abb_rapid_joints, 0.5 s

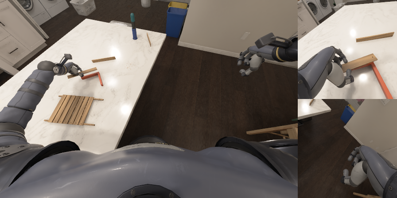R joints -8 77 30 131 67 -89 44, 419 -401 275, 0 0 -100, 98 -21 0, 17, tips 17 25 107, 17 69 108, 7 44 74, -10 40 66, -22 39 59. L joints 25 56 -23 83 50 -52 47, 611 451 63, 17 -33 -93, -87 -50 1, 12, tips 18 -28 107, 18 -64 108, 6 -45 63, -11 -43 56, -21 -42 51. Torso joints 664. Base. Camera 114 -1 596, 46 -1 -89, -2 -100 0
T_ROB_R: MoveAbsJ [-8.0,77.3,29.9,130.7,67.2,-88.6,43.6], vmax, fine, tool0;
T_ROB_R: g_MoveTo 17.1;
T_ROB_R: Set_thumb [17.0,24.5,106.8];
T_ROB_R: Set_index [16.9,69.3,108.0];
T_ROB_R: Set_middle [6.6,43.8,74.5];
T_ROB_R: Set_ring [-10.1,40.1,65.9];
T_ROB_R: Set_little [-21.5,39.0,59.4];
T_ROB_L: MoveAbsJ [25.3,55.8,-23.0,83.0,50.2,-51.5,47.1], vmax, fine, tool0;
T_ROB_L: g_MoveTo 11.9;
T_ROB_L: Set_thumb [18.2,-27.7,106.8];
T_ROB_L: Set_index [18.0,-64.3,108.4];
T_ROB_L: Set_middle [6.3,-45.1,62.6];
T_ROB_L: Set_ring [-10.5,-42.5,56.0];
T_ROB_L: Set_little [-21.5,-42.0,50.9];
Set_torso [663.9];
Set_base [0.0,0.0,0.0];

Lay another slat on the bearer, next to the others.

T_ROB_R: Set_thumb [17.4,23.9,107.2];
T_ROB_R: Set_index [17.0,69.0,107.9];
T_ROB_R: Set_middle [6.6,43.9,73.7];
T_ROB_R: Set_ring [-10.2,40.2,65.7];
T_ROB_R: Set_little [-21.4,38.9,59.0];
T_ROB_L: MoveAbsJ [18.7,63.9,-20.2,82.3,97.8,-61.5,-20.1], vmax, fine, tool0;
T_ROB_L: g_MoveTo 0.0;
T_ROB_L: Set_thumb [17.9,-30.5,104.6];
T_ROB_L: Set_index [18.9,-58.1,106.0];
T_ROB_L: Set_middle [6.3,-45.1,62.5];
T_ROB_L: Set_ring [-10.7,-42.3,56.0];
T_ROB_L: Set_little [-21.0,-41.2,51.2];
